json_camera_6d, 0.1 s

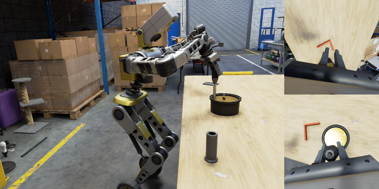R 413 -120 1171, 53 78 33, 23 25 -94, 34. L 489 -268 1486, 43 90 7, 78 -34 -52, 19. Base. Camera 467, -6 -96 -28
{"right": {"position": [0.413, -0.120, 1.171], "rotation": [0.819, -0.572, 0.049, 0.228, 0.246, -0.942], "gripper": 0.034}, "left": {"position": [0.489, -0.268, 1.486], "rotation": [0.445, -0.276, 0.852, 0.784, -0.339, -0.519], "gripper": 0.019}, "base": [0.000, 0.000, 0.000]}

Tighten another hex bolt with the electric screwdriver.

{"right": {"position": [0.413, -0.112, 1.176], "rotation": [0.829, -0.557, 0.049, 0.232, 0.264, -0.936], "gripper": 0.024}, "left": {"position": [0.490, -0.267, 1.486], "rotation": [0.445, -0.276, 0.852, 0.785, -0.338, -0.519], "gripper": 0.019}, "base": [0.000, 0.000, 0.000]}
